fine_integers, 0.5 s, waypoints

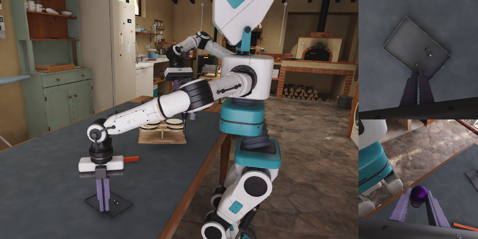R 291 116 1042, -41 46 -79, 75 66 0, 35. L 416 610 788, -1 0 -100, -89 -46 1, 5. Base. Camera -5 1240 1311, 27 -92 -29, -96 -29 4
29072,11552,104201,-10321,-22980,-3542,3468,41616,61023,78830,26764,-16326,-85,534,0,0,0

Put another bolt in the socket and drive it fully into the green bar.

29075,11533,104297,-10317,-22973,-3549,2499,42309,59769,78522,27800,-14659,11,767,-12,1,0
